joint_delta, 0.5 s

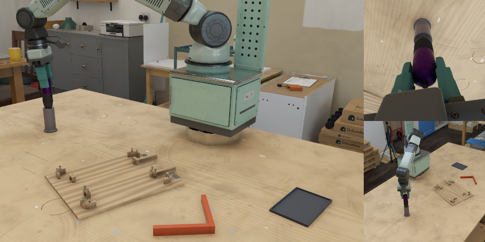R joints 38 57 -32 75 29 64 -18, 320 -496 180, -7 10 -99, -83 -55 0, 35. Camera 1094 614 485, -78 -53 -33, -57 82 2

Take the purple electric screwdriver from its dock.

R484426481480464587527465
